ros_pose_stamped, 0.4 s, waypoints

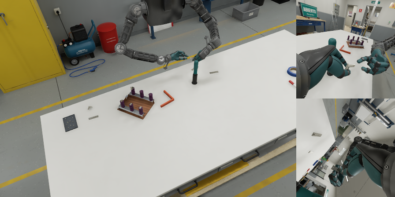R 348 71 180, 65 76 6, -76 65 -4, 8, tips 15 30 124, 15 63 125, 6 44 74, -10 40 66. L 391 120 175, -42 -56 -71, -76 65 -6, 5, tips 16 -32 124, 16 -59 126, 7 -45 63, -10 -43 56. Base. Camera 1788 -666 1340, -68 17 -71, 32 94 -8
right_pose: {position: {x: 0.3475, y: 0.0705, z: 0.1799}, orientation: {x: -0.297, y: 0.617, z: 0.293, w: 0.667}}
right_gripper: {position: 0.0084}
right_thumb: {thumb_x: 0.0153, thumb_y: 0.0302, thumb_z: 0.1243}
right_index: {index_x: 0.0152, index_y: 0.0633, index_z: 0.1254}
right_middle: {middle_x: 0.0063, middle_y: 0.0437, middle_z: 0.0743}
right_ring: {ring_x: -0.0101, ring_y: 0.0405, ring_z: 0.0659}
left_pose: {position: {x: 0.3914, y: 0.1202, z: 0.1751}, orientation: {x: 0.379, y: -0.843, z: 0.185, w: 0.334}}
left_gripper: {position: 0.0052}
left_thumb: {thumb_x: 0.0159, thumb_y: -0.0322, thumb_z: 0.1241}
left_index: {index_x: 0.0156, index_y: -0.0593, index_z: 0.1256}
left_middle: {middle_x: 0.0067, middle_y: -0.0454, middle_z: 0.0629}
left_ring: {ring_x: -0.0102, ring_y: -0.0429, ring_z: 0.0557}
base: {forward: 0.0000, left: 0.0000, turn_left: 0.000}

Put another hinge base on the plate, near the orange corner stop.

right_pose: {position: {x: 0.3648, y: 0.0905, z: 0.1810}, orientation: {x: -0.297, y: 0.617, z: 0.293, w: 0.667}}
right_gripper: {position: 0.0078}
right_index: {index_x: 0.0153, index_y: 0.0638, index_z: 0.1258}
right_middle: {middle_x: 0.0062, middle_y: 0.0438, middle_z: 0.0745}
right_ring: {ring_x: -0.0101, ring_y: 0.0406, ring_z: 0.0659}
left_pose: {position: {x: 0.3916, y: 0.1203, z: 0.1753}, orientation: {x: 0.375, y: -0.847, z: 0.181, w: 0.330}}
left_gripper: {position: 0.0000}
left_thumb: {thumb_x: 0.0159, thumb_y: -0.0422, thumb_z: 0.1211}
left_index: {index_x: 0.0174, index_y: -0.0495, index_z: 0.1219}
left_ring: {ring_x: -0.0101, ring_y: -0.0426, ring_z: 0.0560}
base: {forward: -0.0002, left: 0.0001, turn_left: 0.001}
